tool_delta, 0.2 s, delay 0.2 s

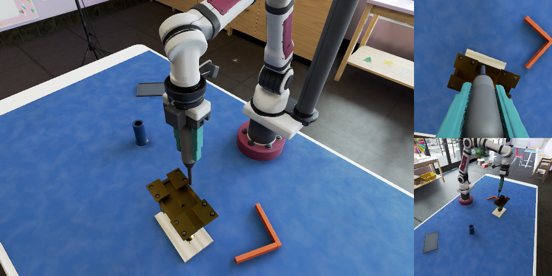R -30 423 365, 0 100 -1, 79 -1 -61, 33. Camera 724, 2 73 69, 100 -2 0

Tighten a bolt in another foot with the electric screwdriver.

R486550505499500500491
